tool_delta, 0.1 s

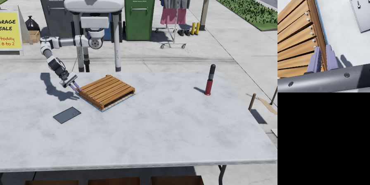R -384 880 1367, 60 79 -8, -66 43 -61, 13. Base. Camera 1727, 1 54 84, 100 -2 0

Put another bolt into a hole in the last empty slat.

R512512501496503539500 B500500500
